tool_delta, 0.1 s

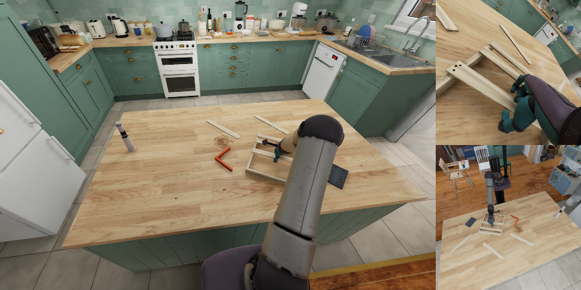R 339 760 659, -3 100 1, 33 0 95, 27, tips 16 18 107, 16 76 107, 6 44 74, -10 41 65, -21 40 59. Base. Camera 789, 0 71 70, 100 0 0

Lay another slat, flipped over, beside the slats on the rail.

R500500499500500500499t500500500i500500500m500500500r500499500l500499501 B500500500
